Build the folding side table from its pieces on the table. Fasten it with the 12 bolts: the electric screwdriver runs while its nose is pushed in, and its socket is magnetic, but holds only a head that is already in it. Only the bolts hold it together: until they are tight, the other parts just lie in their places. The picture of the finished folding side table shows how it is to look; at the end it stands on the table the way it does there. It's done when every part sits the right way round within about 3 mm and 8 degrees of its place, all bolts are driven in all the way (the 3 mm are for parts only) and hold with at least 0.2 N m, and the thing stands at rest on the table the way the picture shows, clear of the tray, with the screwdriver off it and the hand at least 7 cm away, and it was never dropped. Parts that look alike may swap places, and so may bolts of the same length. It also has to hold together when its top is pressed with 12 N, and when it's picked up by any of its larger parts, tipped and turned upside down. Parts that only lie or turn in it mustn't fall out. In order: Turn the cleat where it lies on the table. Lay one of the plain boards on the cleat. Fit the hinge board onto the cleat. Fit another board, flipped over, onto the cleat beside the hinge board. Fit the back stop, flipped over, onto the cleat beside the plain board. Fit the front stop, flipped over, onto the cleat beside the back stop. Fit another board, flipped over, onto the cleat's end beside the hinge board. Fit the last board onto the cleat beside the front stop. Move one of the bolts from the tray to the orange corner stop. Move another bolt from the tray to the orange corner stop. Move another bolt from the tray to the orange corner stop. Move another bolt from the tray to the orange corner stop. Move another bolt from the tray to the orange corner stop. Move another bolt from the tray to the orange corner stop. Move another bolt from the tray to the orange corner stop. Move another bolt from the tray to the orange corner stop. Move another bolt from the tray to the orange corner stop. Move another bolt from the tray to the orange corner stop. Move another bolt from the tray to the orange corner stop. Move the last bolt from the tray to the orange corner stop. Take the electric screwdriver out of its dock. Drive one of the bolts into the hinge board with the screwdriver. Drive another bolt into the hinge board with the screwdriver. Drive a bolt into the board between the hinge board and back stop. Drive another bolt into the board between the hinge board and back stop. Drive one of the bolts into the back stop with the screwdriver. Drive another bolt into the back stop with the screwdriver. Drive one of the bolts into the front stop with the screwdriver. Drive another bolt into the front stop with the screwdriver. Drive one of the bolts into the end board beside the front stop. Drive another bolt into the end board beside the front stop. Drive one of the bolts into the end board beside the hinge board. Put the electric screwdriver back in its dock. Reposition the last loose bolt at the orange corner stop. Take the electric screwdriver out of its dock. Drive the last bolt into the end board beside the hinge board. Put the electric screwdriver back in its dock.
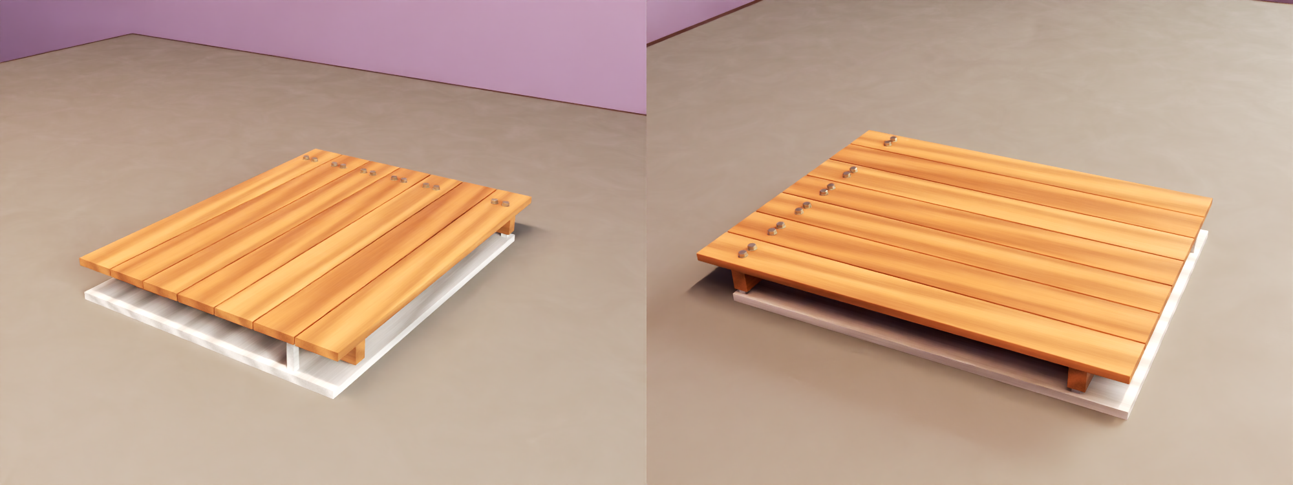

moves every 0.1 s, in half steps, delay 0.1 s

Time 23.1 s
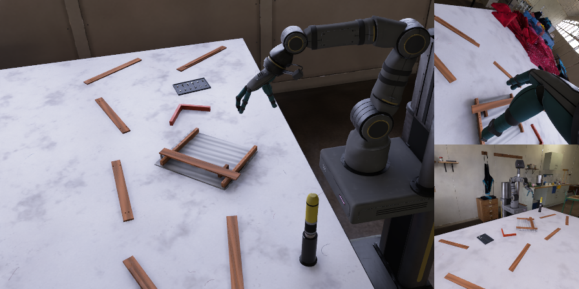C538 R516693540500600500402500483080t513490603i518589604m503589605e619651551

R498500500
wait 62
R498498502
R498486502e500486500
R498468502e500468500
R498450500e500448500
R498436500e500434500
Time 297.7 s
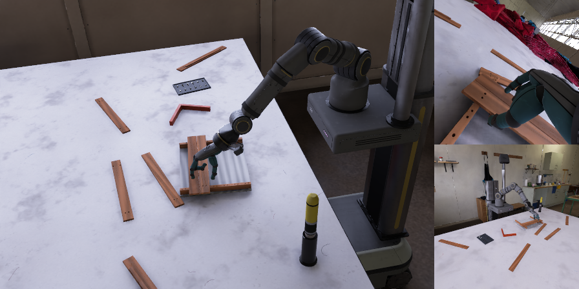C538 R472756543486597482402484493033t513507605i513570605m506536562e561664577

R489496607532504502500
R492498613534506502500
R492498615534506502500
R494498617534506504500
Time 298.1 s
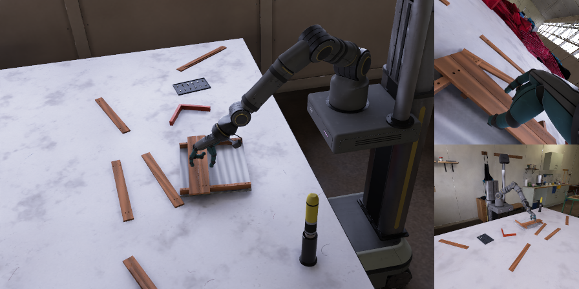C538 R470755559484599498402484492033t513507605i513570605m506536562e563663575

R494500617534506504500
R494500617534506504500
R494500617534506502500
R492500617532506502500
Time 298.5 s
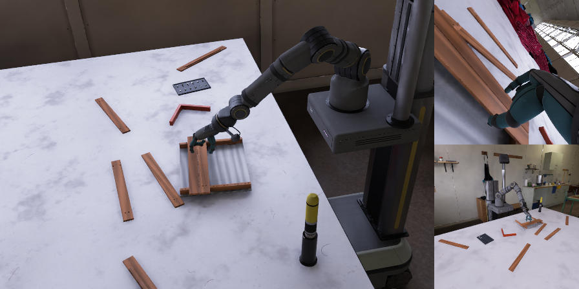C538 R470755575483597514402484492033t513507605i513570605m506536562e563663574

R490500617532504502500
R491506599528504502500
R493512571520502503500
R491516539512502501500
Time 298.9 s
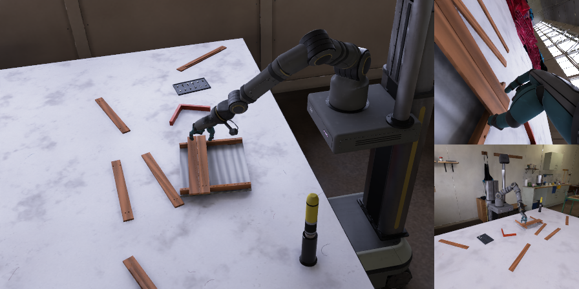C538 R468756595483593533402485492033t513507605i513570605m506536562e562666573

R489512517
R486506507
R488502501
hold
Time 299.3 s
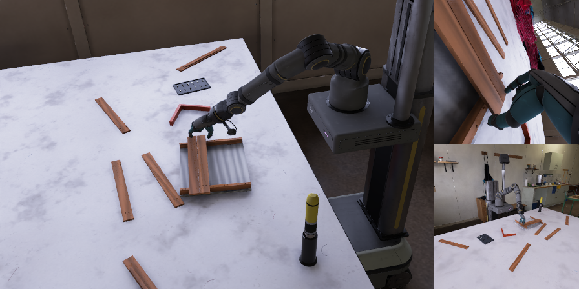C538 R467757598483592536402485492033t513507605i513570605m506536562e560669573

hold
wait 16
R502498502
R504496504
R504486502
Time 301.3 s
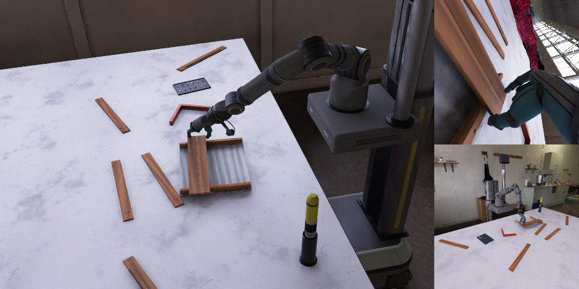C538 R466758598483592536402484492033t513507605i513570605m506536562e560669573

R500476498
R483474485
R464480470
R460492469
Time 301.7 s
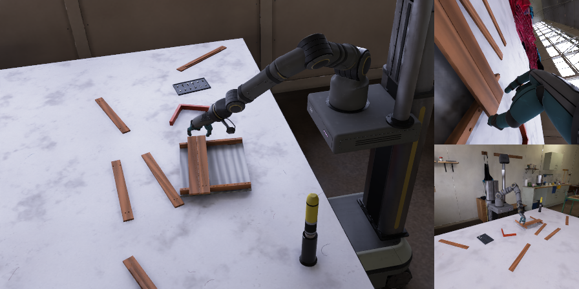C538 R466755597483592536402484492033t513507605i513570605m506536562e561668572

R466504474
hold
R492506495
hold
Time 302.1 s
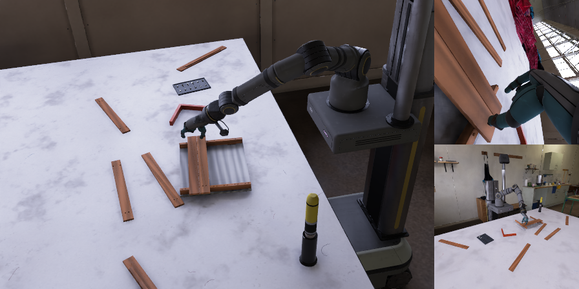C538 R461755593483592536401485492033t513507605i513570605m506536562e560672571

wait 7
R500500502
R500502502
hold
hold
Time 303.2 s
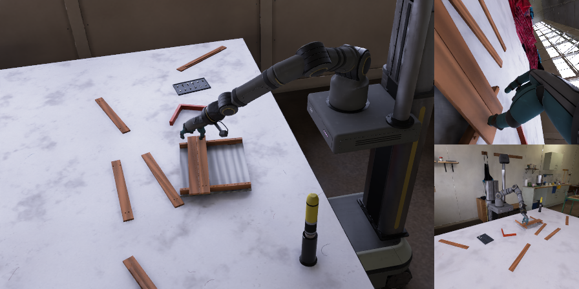C538 R460755593483592536402484492033t513507605i513570605m506536562e559673571

R498502502
hold
R500504500
R500504500
Rt500501500
hold
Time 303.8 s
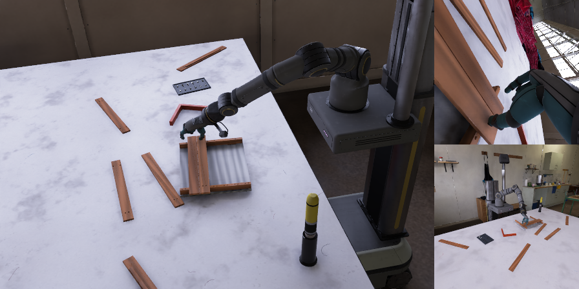C538 R460756593483592536402485492033t512508605i513570605m506536562e559673571

hold
hold
Rt502500500
hold
hold
hold
Rt503501500
hold
hold
hold
hold
hold
hold
Rt503501500
hold
hold
hold
Rt504501500
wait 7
Rt504501501
hold
hold
hold
hold
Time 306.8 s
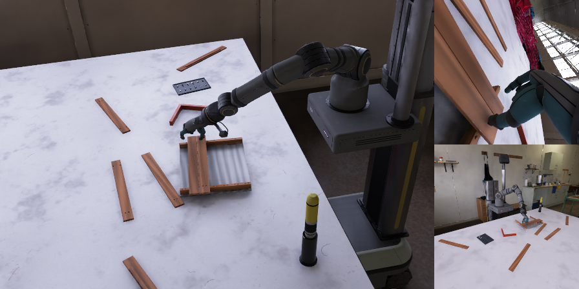C538 R460755593483592536401485492032t513508605i513570605m506536562e559673571

hold
hold
hold
Rt504501500
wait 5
Rt504501499
hold
hold
Rt503501500
R500500500
R498498500
R498490500t503501501
R498480502t502500501
R500472502t500500501
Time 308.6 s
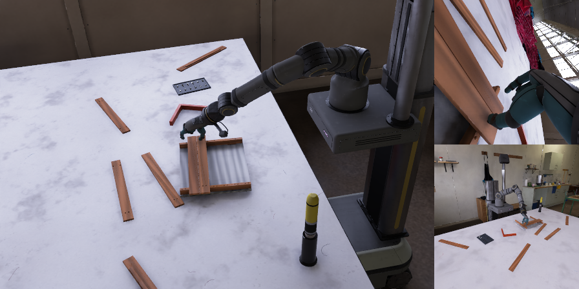C538 R460755593483592536402485492032t515509604i513570605m506536562e559673571

R500474502t498499500
R500480502
Rt498500500
hold
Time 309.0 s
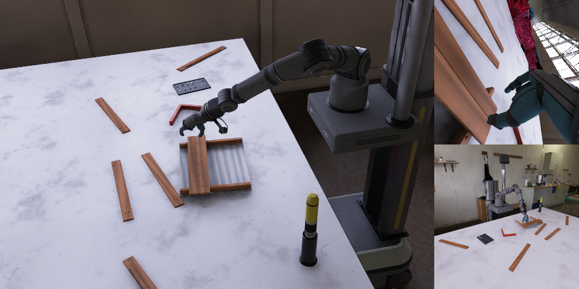C538 R460751593483592536402484492032t514508605i513570605m506536562e560671571

R500498502t499500500
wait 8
B503496500
B509487500
B518476500
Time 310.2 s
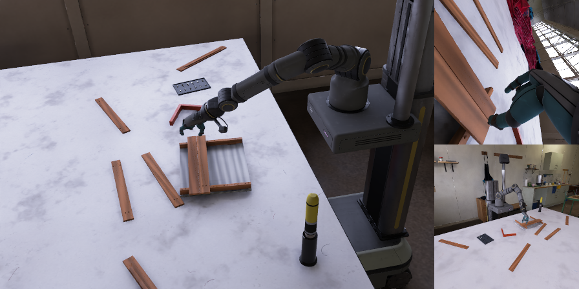C538 R460751593483592536402484492032t513508605i513570605m506536562e560670572

B526466500
B532457500
B536451500
B539447500
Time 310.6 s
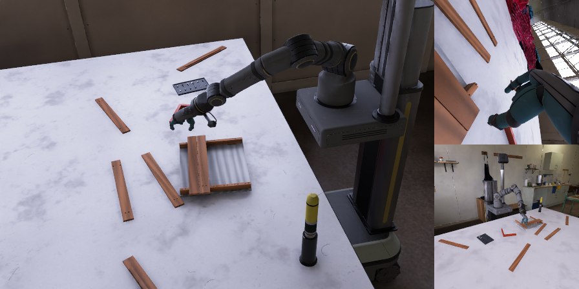C538 R447751606483592536402484492032t513508605i513570605m506536562e544670587

B541446500
B540446500
B537450500
B533456500
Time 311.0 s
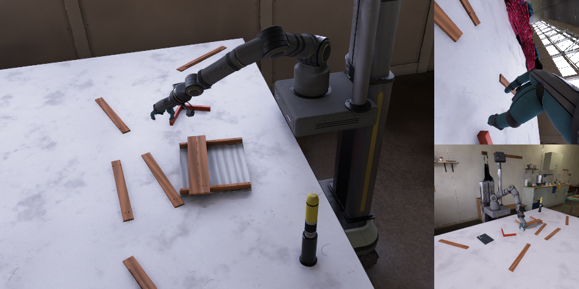C538 R429751623483592536402485492032t513508605i513570605m506536562e530670600

B527465500
B519474500
B510485500
hold
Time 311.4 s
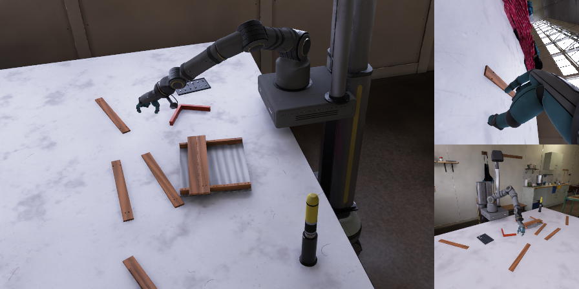C538 R415751636483592536401485492032t513508605i513570605m506536562e515670615

hold
hold
hold
hold
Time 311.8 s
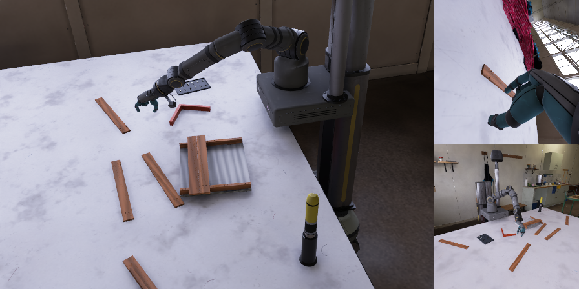C538 R415751636483592536402484492032t513508605i513570605m506536562e515670615

hold
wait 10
R500500504498502500500
R499500510494506498500
R497502520488512497500
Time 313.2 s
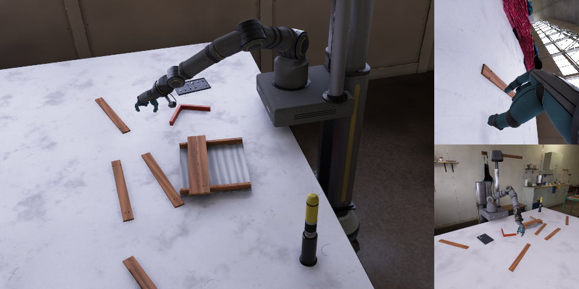C538 R415751637483592536402484492032t513508605i513570605m506536562e515670615

R494504534478520494500
R491504547467530492500
R490504559459536493500
R488502563454540495500
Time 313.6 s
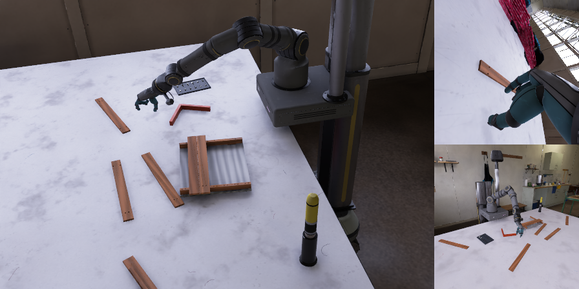C538 R414752641489596526401487505032t513508605i513570605m506536562e511668621

R491504567452542495500
R491508569452544497500
R493518569454542499500
R492526563458538503500
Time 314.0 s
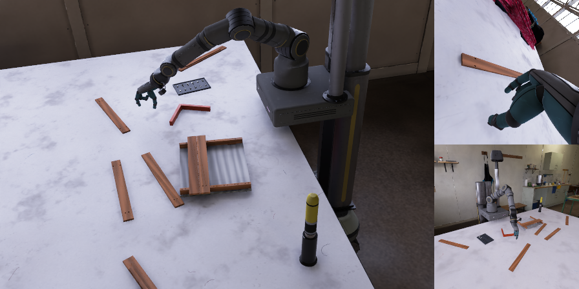C538 R413753651495600503405494530032t513508605i513570605m506536562e505665632

R495528550466530502500
R496522534474522502500
R499514520
hold
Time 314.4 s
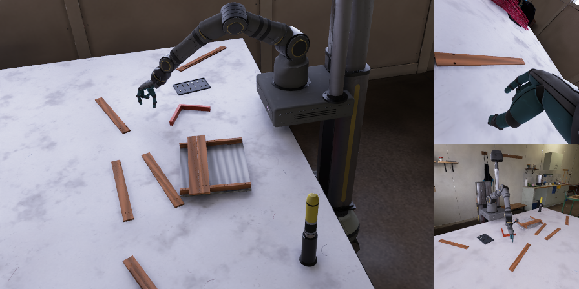C538 R412757657493599486411500545032t513508605i513570605m506536562e502665640

hold
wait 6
Ri500501500
Rt500496500i500505500
Rt500490500i500512500
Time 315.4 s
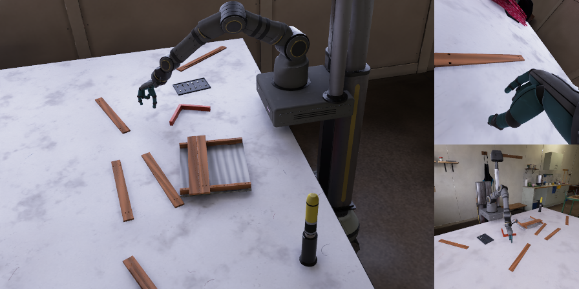C538 R412758658492599485412500547033t513508605i513571605m506536562e502665641

Rt500486499i500515499
Rt500487499i500513498
Rt500490498
Rt500495499
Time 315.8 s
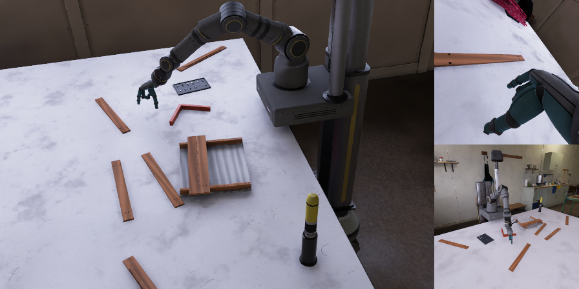C538 R412758658492599485412500547054t513495604i513586605m506536562e502665641

hold
Rt500499500
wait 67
Rt500501501i500494502
R496496498502496500500t500507501i500489497
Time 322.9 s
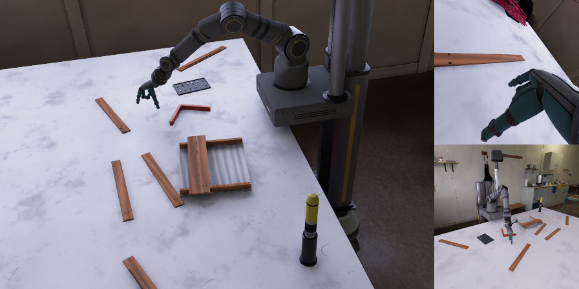C538 R412758658492599485412500547060t513490603i513589604m506536562e502665641

R491494493504490500500t500510499i500485491
R481486483510476497500t500512494i500488487
R472480472514462495500t500513487i500495492
R465476464520450495500t500510488i500497495
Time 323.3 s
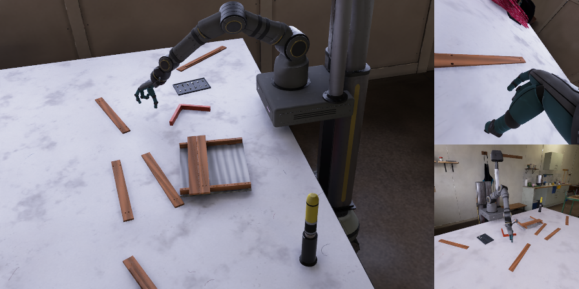C538 R411757657493599486410500543041t513500603i513572596m506536562e501665641

R461476459522444495500t500503499i501497498
R459480455524440496500t500503504i501491497m500500498
R457488453524438498500t500509501i501489497m500500497
R455492451526438500500t500512498i501490497
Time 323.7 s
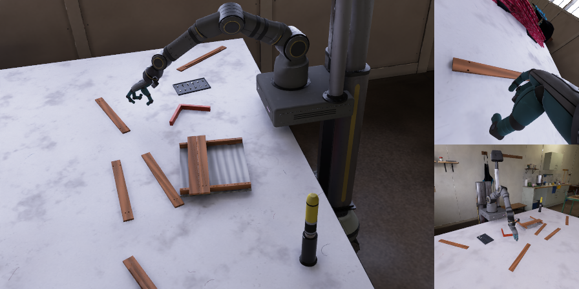C538 R406754651499600496401500516030t513509596i513566591m506536561e500667643

R454496449526438502500t500496496i499507501m500500502
R454496447526440504500t500493496
R454498445527440508500t500494497
R454496445527442510500t500498498
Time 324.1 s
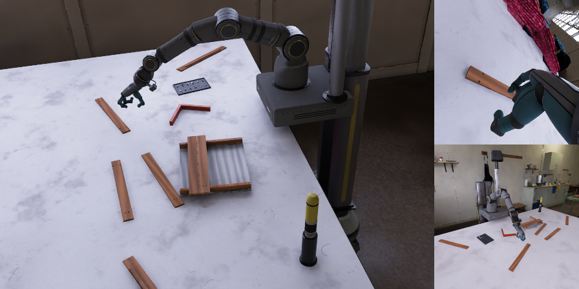C538 R399753644498599510401500483026t513512593i513566591m506536561e496673645

R454496445527446512500
R461494453525456510500
R469496464519466509500
R480496477
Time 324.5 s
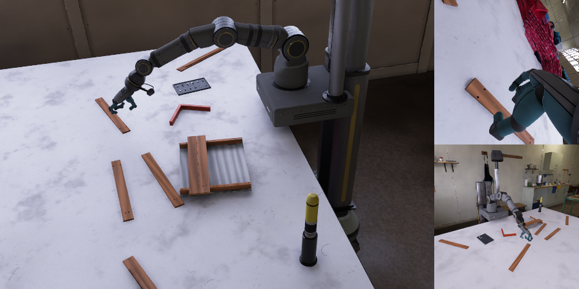C538 R391752635487596524412500453030t513510591i513569591m506536562e493683645

R489498489504488504500
hold
R500500500
hold
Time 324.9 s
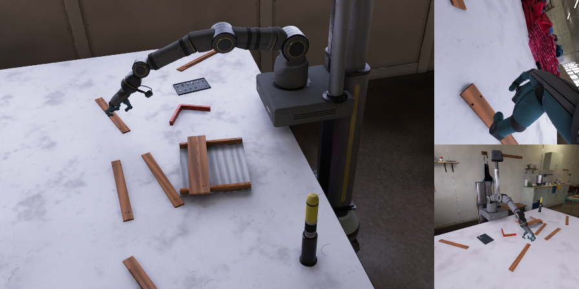C538 R389752633484595526415500447030t513510591i513569591m506536562e492685646

hold
hold
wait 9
R500500500
R502508498502502500500
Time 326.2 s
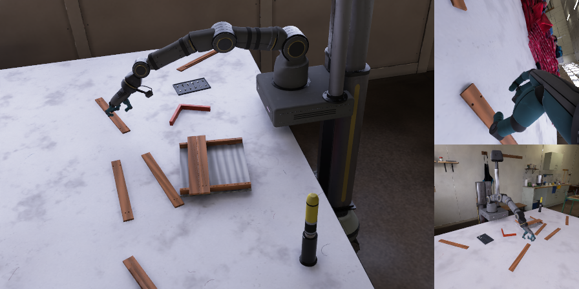C538 R389752633484595526415500447030t513510591i513569591m506536562e492685646

R504518494
R509536487
R513552483
R515564481
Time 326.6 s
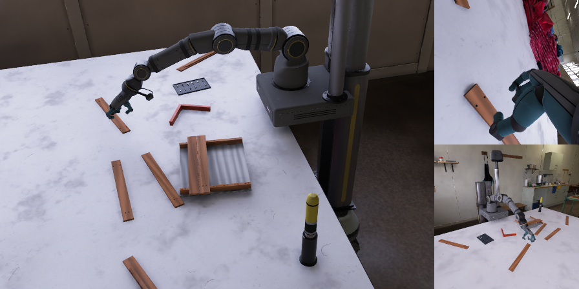C538 R390756632484595527415500447030t513510591i513569591m506536562e492686644

R513568483
R511562487
R507552491
R504536494
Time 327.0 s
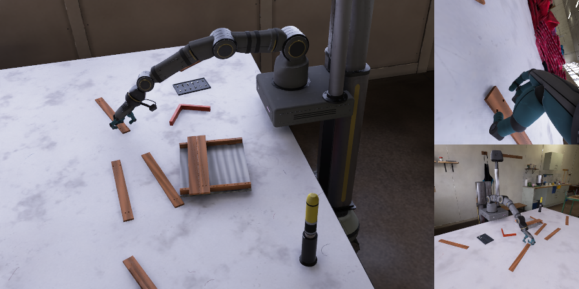C538 R392766629484595527415500447030t513510591i513569591m506536562e492690643

R502522498
hold
R502504500
hold
hold
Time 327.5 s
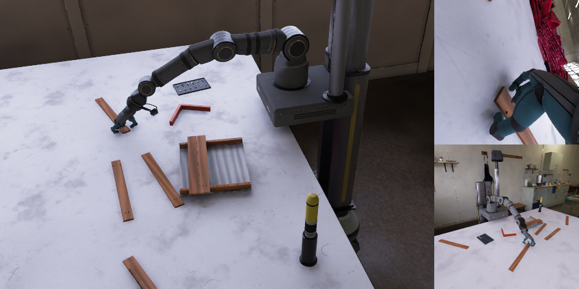C538 R392768629484595527415500447030t513510591i513569591m506536562e491692643

hold
Ri500499501
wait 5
R500502502
hold
Rt501505500i501495500
Rt501511500i501490500
Rt501513500i501488500
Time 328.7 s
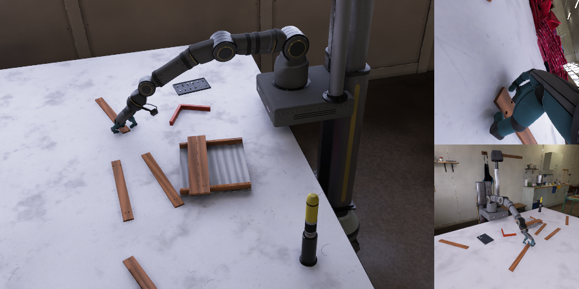C538 R392768629483595526415500447023t513514591i513564591m506536562e491692643

Ri501488500
Rt501502500i500499500
R502502502t500498498i501497498m500500499
Rt500503497i501493496m500500498
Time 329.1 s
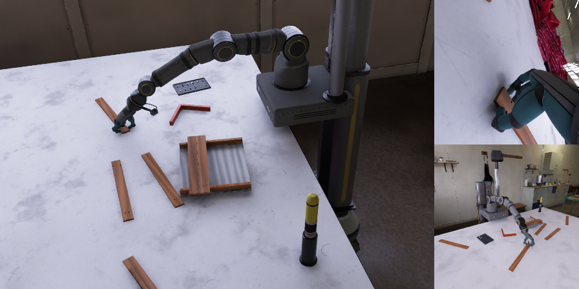C538 R392768629483595526415500447016t514519591i514560592m506536562e491692643

Rt500507497i502489495m500500497
Ri501491497m500500497
Rt501511497i502488496m500500497
Rm500500497
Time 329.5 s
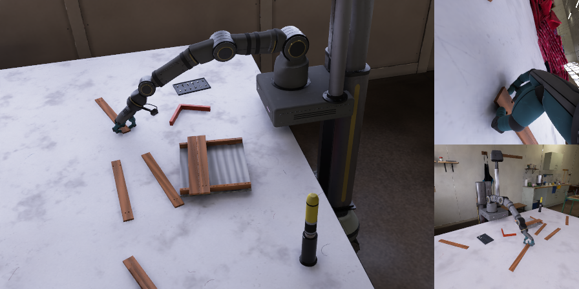C538 R392769629484595527415500447016t513518590i514559591m506536559e491692643

Ri502487496
Rm500500497
hold
Rm500500498
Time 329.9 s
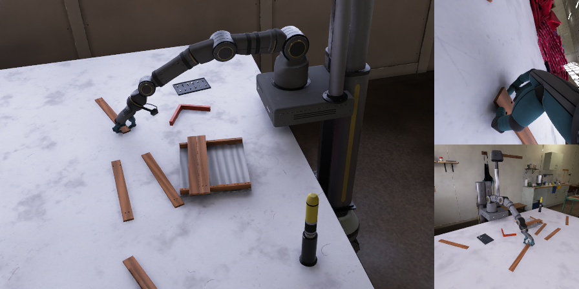C538 R392768629484595527415500447016t513518591i514558592m506536555e491692642

Rm500501498
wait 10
R504500500
R510500495
R523500488
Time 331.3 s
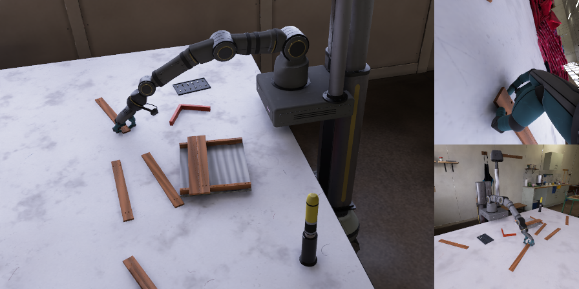C538 R392768629484595527415500447017t513518591i514558592m506537553e491691642

R537500479
R550500469
R562502462
R569502455t502513495i502487494
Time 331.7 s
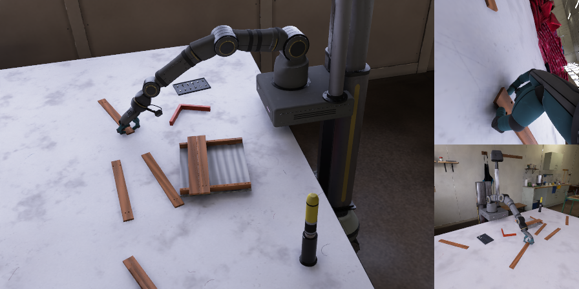C538 R397768625484595527415500447016t513518591i514558592m506537553e493686640

R573500453
R573500453
R573498453t502512495
R571498453
